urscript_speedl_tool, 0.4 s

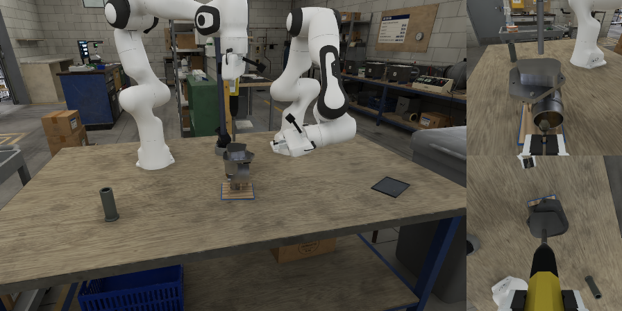R 3 149 930, 0 100 0, -22 0 -98, 30. L 164 366 930, -97 25 4, 4 0 100, 3. Camera 1325, 0 40 92, 100 1 0

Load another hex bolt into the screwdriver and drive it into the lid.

speedl(in_tool([0.214, -0.045, -0.042, 0.00, 0.00, 0.00]), a=5) # right
rq_move(255) # right
speedl(in_tool([0.000, 0.000, 0.000, 0.00, 0.00, 0.00]), a=5) # left
rq_move(254) # left
